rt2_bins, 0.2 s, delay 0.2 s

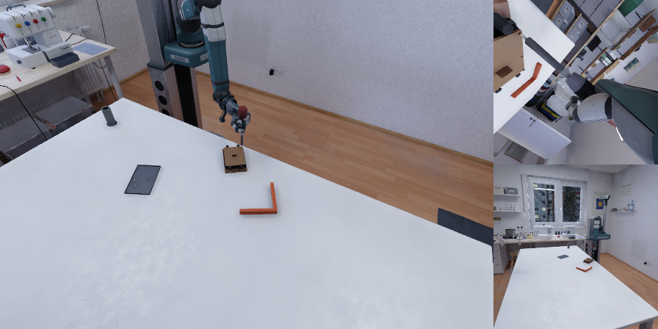R 550 -410 168, 28 -96 0, 96 28 7, 0, tips 35 65 102, 20 40 65, 6 40 64. Base. Camera 942 -1101 780, -31 63 -71, 89 46 2

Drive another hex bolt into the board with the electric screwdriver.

0 128 129 128 128 128 128 255 128 128 128 128 128 128 128 128 128 128 128 128
